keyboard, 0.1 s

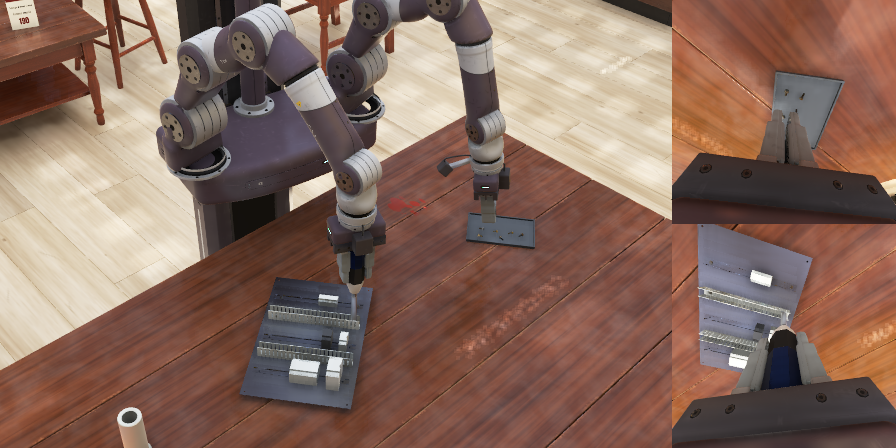R 42 1062 1148, 0 100 0, 95 0 30, 33. L 336 1152 1425, 15 99 -4, 22 1 97, 8. Base. Camera 1218, 0 64 77, 100 -1 0

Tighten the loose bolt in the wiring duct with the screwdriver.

R> d1 x32
